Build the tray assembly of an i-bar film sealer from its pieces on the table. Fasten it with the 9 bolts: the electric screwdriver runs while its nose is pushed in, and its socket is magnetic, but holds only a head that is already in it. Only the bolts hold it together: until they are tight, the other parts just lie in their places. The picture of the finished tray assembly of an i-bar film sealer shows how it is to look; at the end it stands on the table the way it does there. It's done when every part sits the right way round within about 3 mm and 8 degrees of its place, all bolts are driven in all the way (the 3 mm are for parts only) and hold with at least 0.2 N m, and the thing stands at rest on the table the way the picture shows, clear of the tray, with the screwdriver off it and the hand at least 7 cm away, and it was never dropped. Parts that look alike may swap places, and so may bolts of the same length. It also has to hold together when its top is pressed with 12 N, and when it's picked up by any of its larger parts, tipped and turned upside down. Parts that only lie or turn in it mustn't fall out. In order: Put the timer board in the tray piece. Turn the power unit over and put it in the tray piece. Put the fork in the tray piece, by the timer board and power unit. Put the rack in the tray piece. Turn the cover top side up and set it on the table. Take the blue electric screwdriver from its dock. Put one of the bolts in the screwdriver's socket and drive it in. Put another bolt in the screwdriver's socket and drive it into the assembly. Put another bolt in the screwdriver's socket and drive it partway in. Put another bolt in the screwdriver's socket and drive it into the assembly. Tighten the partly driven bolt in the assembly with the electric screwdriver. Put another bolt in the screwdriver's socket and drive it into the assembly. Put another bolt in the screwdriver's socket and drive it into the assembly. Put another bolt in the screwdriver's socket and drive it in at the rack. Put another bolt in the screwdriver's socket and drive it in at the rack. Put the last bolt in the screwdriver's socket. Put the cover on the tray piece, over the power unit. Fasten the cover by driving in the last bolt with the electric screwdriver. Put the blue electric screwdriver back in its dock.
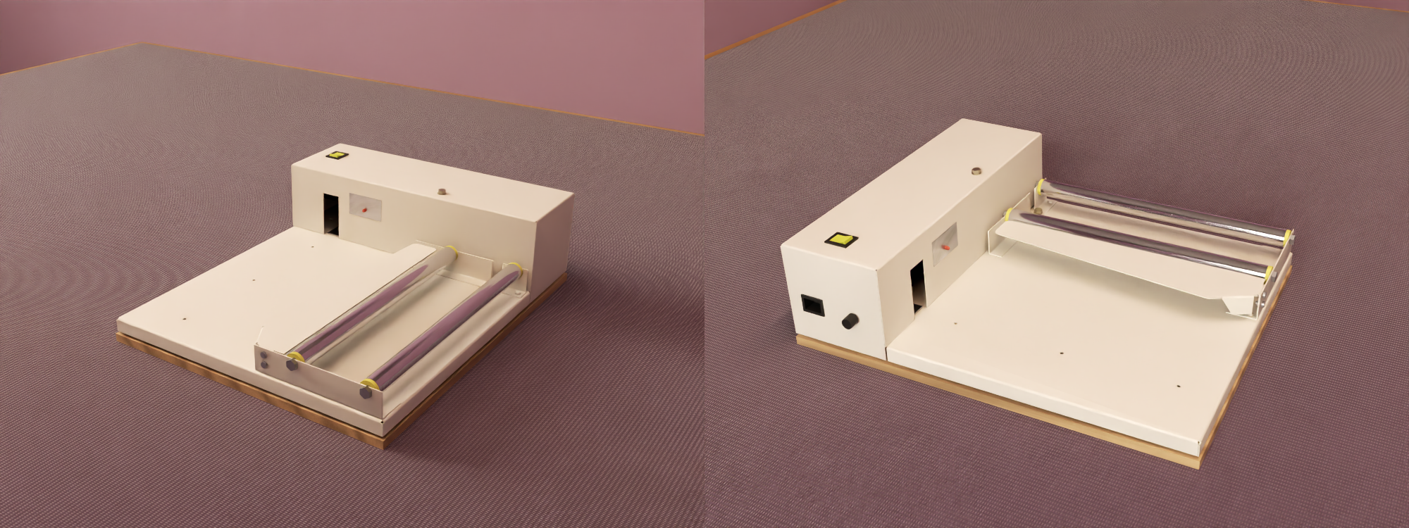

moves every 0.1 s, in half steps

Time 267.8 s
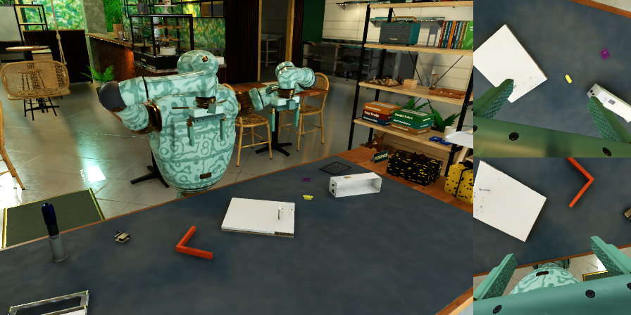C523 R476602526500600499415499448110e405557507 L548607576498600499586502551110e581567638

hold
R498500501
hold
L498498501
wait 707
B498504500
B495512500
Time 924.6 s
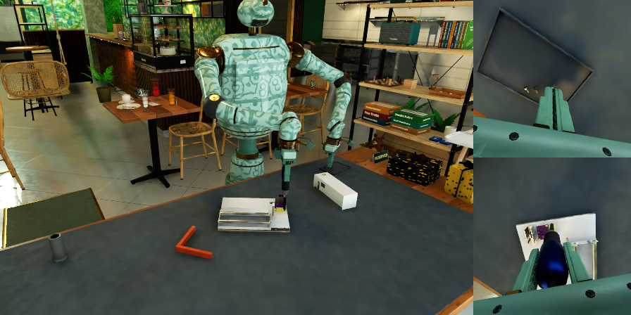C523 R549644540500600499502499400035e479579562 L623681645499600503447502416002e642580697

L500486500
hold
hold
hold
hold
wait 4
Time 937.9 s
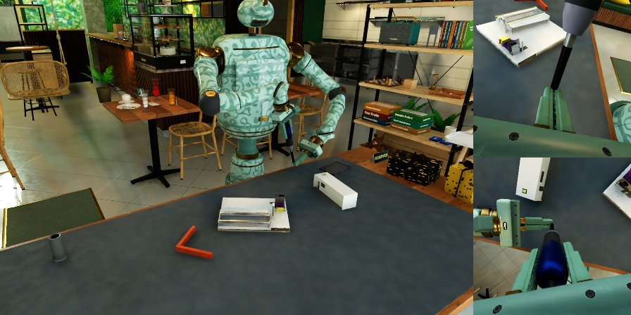C523 R558619594524596514438527426035e476575560 L565657600429555455447502585001e633594682

hold
hold
hold
hold
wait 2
L497500499500500500514
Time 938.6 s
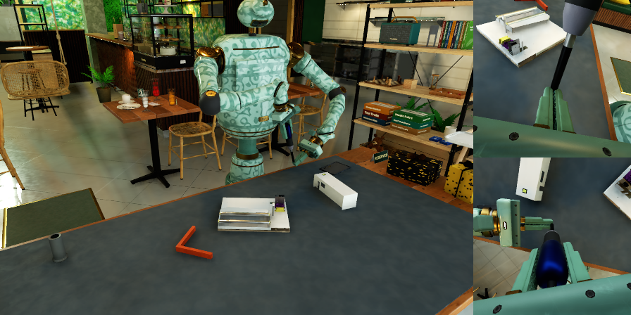C523 R558619594524596514438527426035e476575560 L565657600429555455447502585004e633594682

L497500499500500500510
hold
hold
hold
hold
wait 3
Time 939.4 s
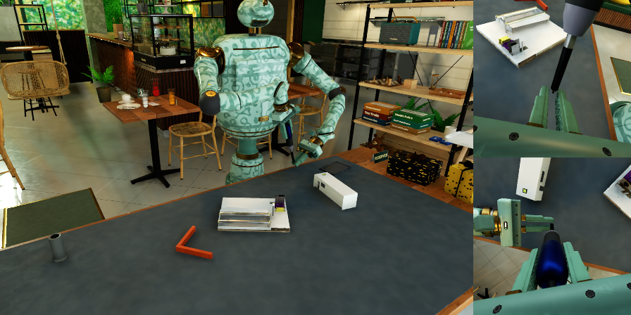C523 R558620594524596514438527426035e476575560 L565657599429555455447502585012e632594682

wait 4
R498494501 L501498502
R497488499 L502500504
R495482494498500501500 L509504509497506493500
R492480488498498501500 L519508517494512483500
R488486475496492502500 L534512530488520470500
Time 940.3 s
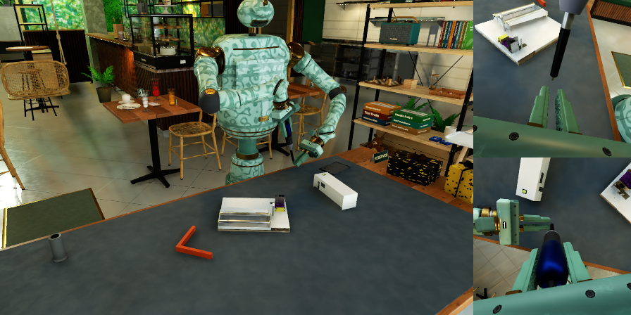C523 R557617593524596514438526426035e475573559 L567658601430557456450505587012e634593683

R482494458492486502500 L546518545485530459500
R478508440491478504500e475500499 L557526555482538449500
R476520427487472506500 L566532559482546444500
R475530421487470506500 L570532564485552445500
R475532415486470507500 L573528565488554446500
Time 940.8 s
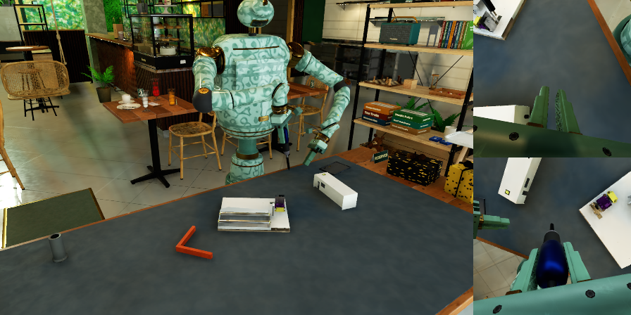C523 R552619579518598510453517414035e469573558 L581664614446577467489533594012e640584688

R474532413486468509500 L576526566490556447500
R476532412489468510500 L575526564494560450500
R476532414489468510500 L573526565500562453500
R477532416489468510500 L573526565505562455500
R477532420489468510500 L570526564507562459500e508484503
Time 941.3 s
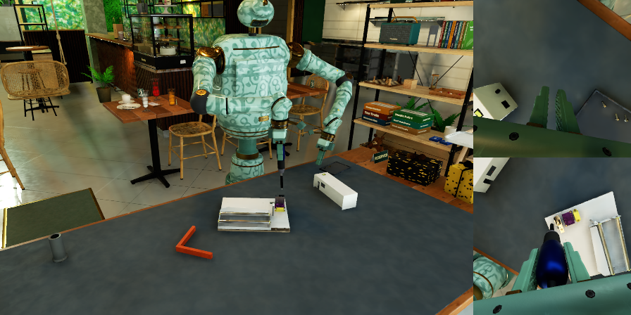C523 R545630554506600503482504402035e468574559 L603673634475596486559526577012e643578694

R475534425491470509500 L567528561511562462500
R480532441492476506500 L558526552511552468500
R486528458495484504500 L546524540508540476500
R493520477496490502500 L529518524507524486500
R497514490 L515514513503512492500
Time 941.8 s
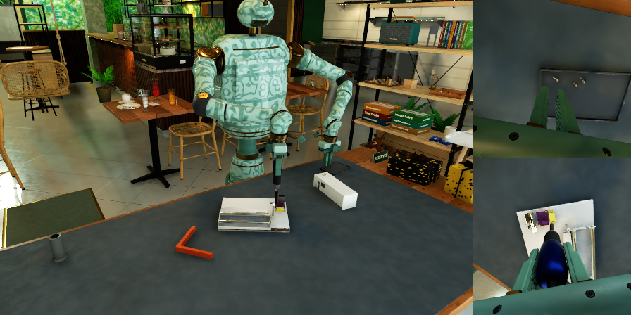C523 R540639540500600499502499400035e469577560 L618680646497600499589503546012e644577694

R501506497 L504508505501504497500
hold
hold
hold
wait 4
L500498500
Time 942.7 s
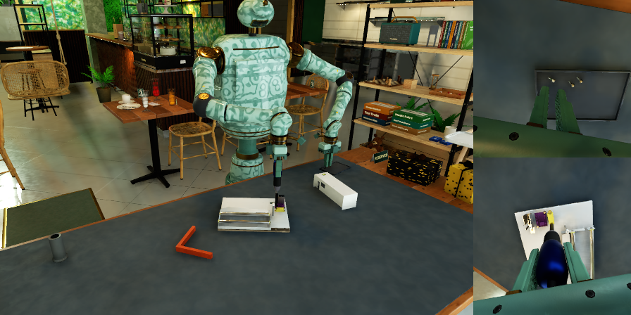C523 R541640540500600499502499400035e470578560 L618681646498600499590502544012e644577694

hold
hold
hold
hold
hold
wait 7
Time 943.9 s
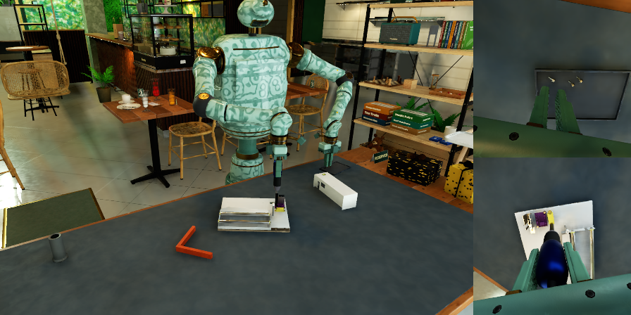C523 R541640540500600499502499400035e470578560 L619681646498600499590502544012e644577694

hold
hold
hold
hold
hold
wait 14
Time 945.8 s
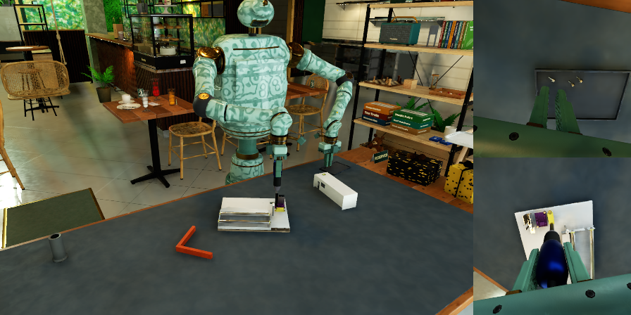C523 R541640540500600499502499400035e470578560 L619681646498600499590502544012e644577694

hold
hold
hold
hold
hold
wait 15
